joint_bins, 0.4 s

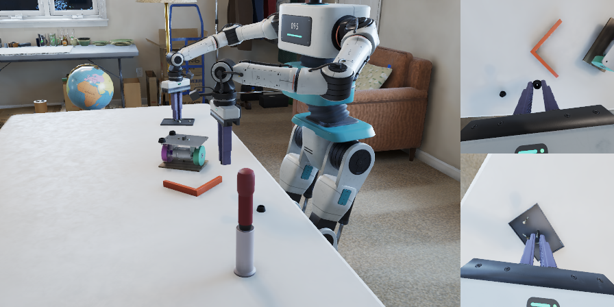R joints 58 71 -76 79 83 -73 74, 441 -510 31, 0 0 -100, 91 41 0, 12. L joints 66 42 -67 85 72 -95 35, 520 263 106, 0 0 -100, -7 -100 0, 23. Torso joints 374. Base. Camera 981 1400 572, -36 -87 -34, -92 39 0

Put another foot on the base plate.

128 128 128 128 128 128 128 24 141 84 122 113 123 119 178 0 129 128 128 128
